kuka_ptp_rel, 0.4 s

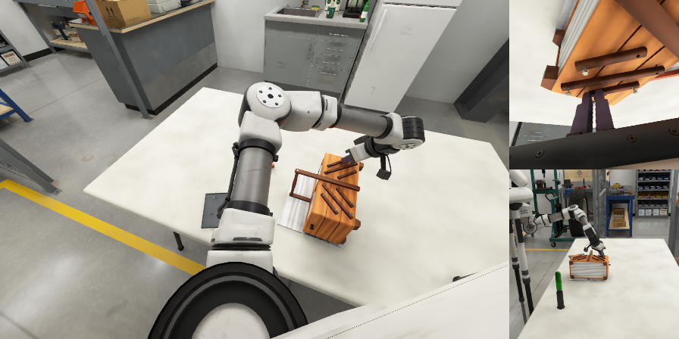R joints 16 106 104 93 101 88 64, 612 -464 175, 48 6 -87, -12 99 0, 6. Torso joints 639. Base. Head -16 49. Camera 245 -21 667, 63 -18 -76, -27 -96 0

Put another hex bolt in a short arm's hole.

PTP_REL {A1 0.15, A2 -0.56, A3 0.51, A4 -0.47, A5 0.49, A6 -0.46, A7 0.11}
GRIP(3.2)
